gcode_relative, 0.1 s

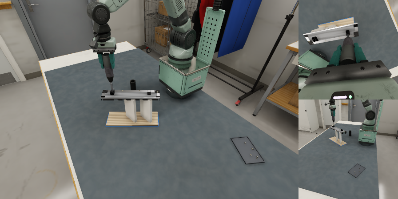R 486 -10 1109, 0 0 -100, 84 -55 -1, 37. Camera 703 676 1482, -42 -64 -65, -84 55 0

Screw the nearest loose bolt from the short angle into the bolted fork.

G91 G1 X0.0 Y0.0 Z0.0 A0.0 B0.0 C0.0 S0.6
